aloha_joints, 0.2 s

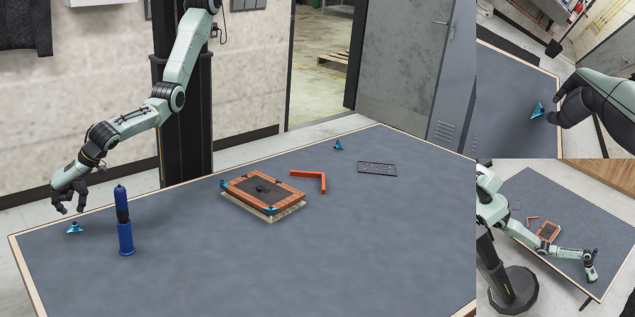R joints 59 37 57 -32 -75 54, 354 -645 76, -7 2 -100, -36 -93 0, 13, tips 19 34 149, 20 79 150, 8 52 89, -13 49 80. Torso joints 667. Base. Camera 1615 -898 836, -74 51 -44, 56 83 1
[1.031, 0.641, 1.002, -0.560, -1.304, 0.943, 0.11, 0.019, 0.034, 0.149, 0.020, 0.079, 0.150, 0.008, 0.052, 0.089, -0.013, 0.049, 0.080, 0.667, 0.000, 0.000, 0.000]

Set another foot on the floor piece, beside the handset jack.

[1.029, 0.646, 0.963, -0.566, -1.276, 0.964, 0.11, 0.019, 0.034, 0.149, 0.020, 0.079, 0.150, 0.008, 0.052, 0.090, -0.013, 0.049, 0.080, 0.667, 0.000, 0.000, 0.000]
